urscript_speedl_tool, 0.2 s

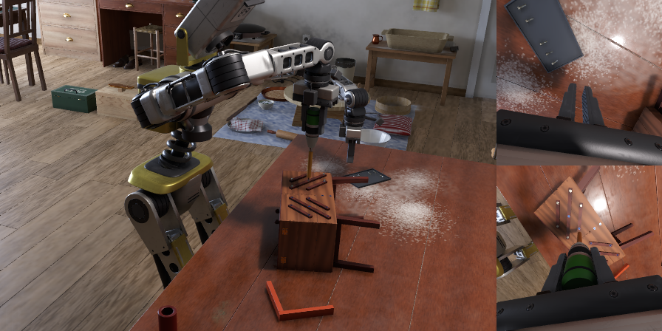R 186 550 1463, 0 100 0, 86 0 -51, 37. L 359 775 1784, 0 100 -1, -15 -1 -99, 12. Base. Camera 885, 1 41 91, 100 -2 0

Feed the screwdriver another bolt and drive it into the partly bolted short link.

speedl(in_tool([0.000, 0.000, 0.000, 0.00, 0.00, 0.00]), a=5) # right
rq_move(255) # right
speedl(in_tool([0.009, -0.037, 0.030, 0.01, 0.00, -1.18]), a=5) # left
rq_move(228) # left
set_base([0.000, 0.000, 0.00])
